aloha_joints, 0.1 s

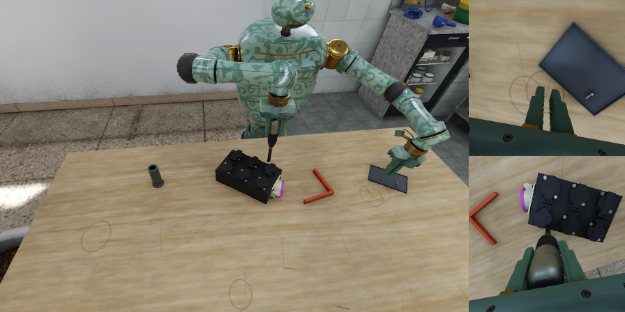R joints 123 31 -94 106 -112 111 47, 489 -112 246, 7 -1 -100, -16 -99 0, 34. L joints 76 50 -56 73 122 -113 48, 583 350 77, -2 -26 -97, 14 96 -26, 10. Torso joints 227. Base. Camera 1116 -328 797, -69 8 -72, 12 99 1
[1.321, 0.867, -0.983, 1.282, 2.125, -1.978, 0.831, 0.09, 2.147, 0.544, -1.647, 1.843, -1.957, 1.932, 0.826, 0.31, 0.227, 0.000, 0.000, 0.000]

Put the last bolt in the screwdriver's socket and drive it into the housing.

[1.359, 0.829, -0.995, 1.200, 2.007, -2.060, 0.615, 0.09, 2.149, 0.544, -1.646, 1.842, -1.956, 1.933, 0.824, 0.22, 0.227, 0.000, 0.000, 0.000]
